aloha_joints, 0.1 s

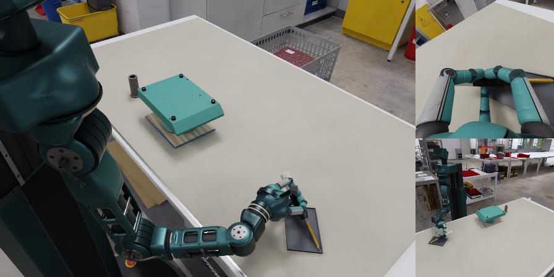R joints -16 4 99 94 -56 65, 510 297 76, 59 71 -38, 27 -62 -74, 16, tips 0 -9 144, 6 4 144, -29 17 153. Torso joints 546. Base. Camera 450 -329 813, -25 70 -67, 94 33 1
[-0.280, 0.078, 1.734, 1.633, -0.976, 1.133, 0.11, 0.000, -0.009, 0.144, 0.006, 0.004, 0.144, -0.029, 0.017, 0.153, 0.546, 0.000, 0.000, 0.000]

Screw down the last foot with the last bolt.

[-0.273, 0.079, 1.736, 1.633, -0.981, 1.136, 0.01, 0.000, -0.004, 0.141, -0.007, -0.003, 0.134, 0.010, -0.005, 0.129, 0.546, 0.000, 0.000, 0.000]
